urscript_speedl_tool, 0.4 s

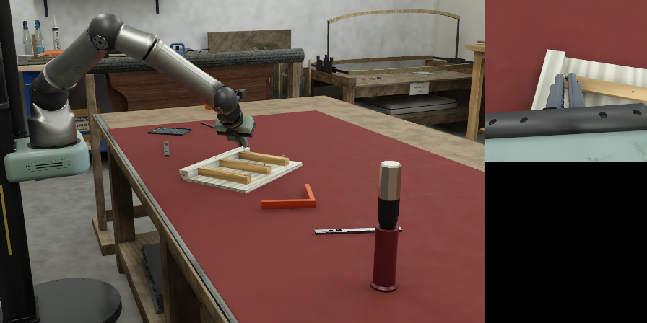R -7 434 1722, 23 72 66, 94 1 -34, 6. Base. Camera 496, 0 28 96, 100 2 0

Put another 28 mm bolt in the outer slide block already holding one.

speedl(in_tool([-0.014, 0.001, 0.016, 0.00, 0.00, 0.00]), a=5)
rq_move(255)
set_base([0.000, 0.000, 0.000])
